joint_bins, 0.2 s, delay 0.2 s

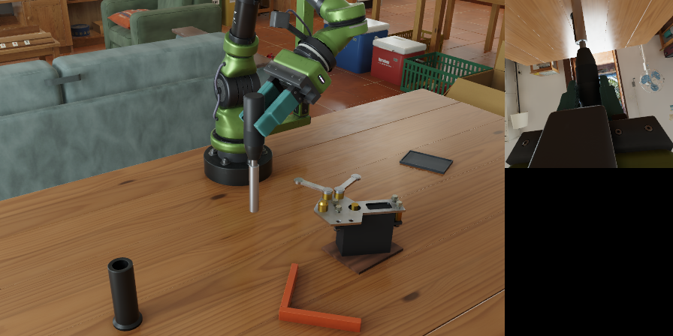R joints 5 11 0 97 -81 90 -105, 387 -203 311, 0 -79 -61, 100 0 0, 33. Camera 1062 -653 647, -74 49 -46, 55 84 0

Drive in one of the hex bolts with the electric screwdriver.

111 135 134 122 121 151 131 63
